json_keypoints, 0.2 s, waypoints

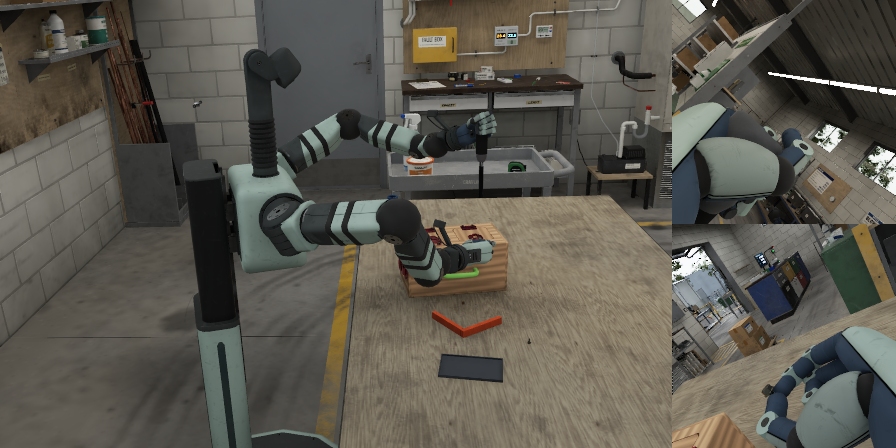R 567 -159 239, 44 89 -15, 90 -44 0, 0, tips 15 33 89, 16 44 91, 6 38 52, -8 36 47. L 605 -113 537, -11 -95 31, -97 4 -23, 0, tips 33 -54 86, 17 -30 64, 4 -28 61, -8 -26 55. Base. Camera -135 -1635 892, 20 92 -34, 97 -23 -5
{"right": {"points": [515.1, -265.9, 256.4, 558.3, -154.9, 238.9, 576.3, -163.7, 238.9], "thumb": [15.2, 33.0, 89.4], "index": [15.9, 44.4, 90.9], "middle": [5.8, 37.6, 52.5], "ring": [-8.4, 36.0, 46.9]}, "left": {"points": [618.0, 0.2, 499.9, 595.0, -112.9, 534.3, 614.5, -113.6, 538.9], "thumb": [32.7, -53.6, 85.8], "index": [16.6, -29.7, 64.0], "middle": [4.4, -27.8, 60.8], "ring": [-7.6, -26.0, 55.3]}, "base": [0.0, 0.0, 0.000]}

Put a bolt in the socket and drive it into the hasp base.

{"right": {"points": [532.3, -242.4, 244.6, 570.3, -128.3, 238.5, 588.7, -136.2, 238.5], "thumb": [15.5, 38.3, 86.7], "index": [16.9, 38.5, 87.0], "middle": [5.8, 37.7, 53.2], "ring": [-8.4, 36.0, 46.8]}, "left": {"points": [617.7, 0.2, 500.9, 594.9, -113.1, 534.7, 614.3, -113.9, 539.3], "thumb": [28.6, -64.0, 79.8], "index": [17.3, -35.8, 42.0], "middle": [4.7, -37.9, 43.9], "ring": [-6.6, -36.9, 41.7]}, "base": [-0.1, 0.3, 0.000]}
